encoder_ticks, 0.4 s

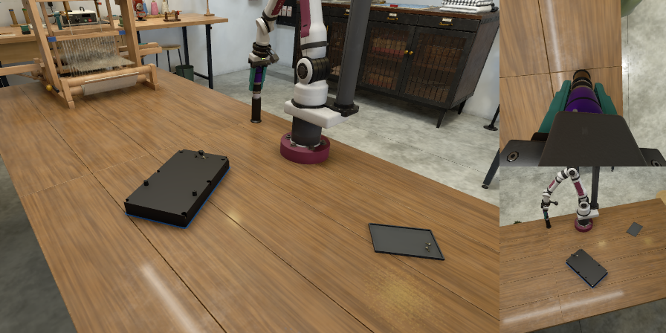R joints 101 9 131 -7 32 -9, -60 -325 146, -3 -20 -98, -98 18 -1, 34. Camera 803 615 538, -57 -64 -52, -75 66 1
3195,2154,3541,1965,2410,1945,34

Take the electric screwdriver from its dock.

3197,2098,3519,1937,2500,1923,0
